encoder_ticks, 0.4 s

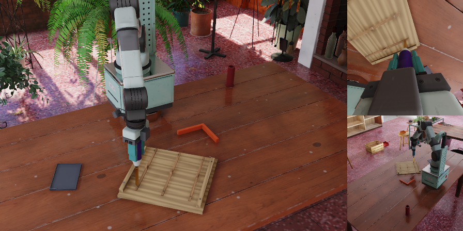R joints 28 44 8 98 -9 39 -49, 471 -231 163, 0 -1 -100, 56 -83 1, 35. Camera 1553 -698 1068, -73 42 -54, 48 88 2
2370,2552,2135,3158,1945,2486,1488,35

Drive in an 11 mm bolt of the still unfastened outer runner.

2375,2558,2138,3162,1947,2476,1485,25
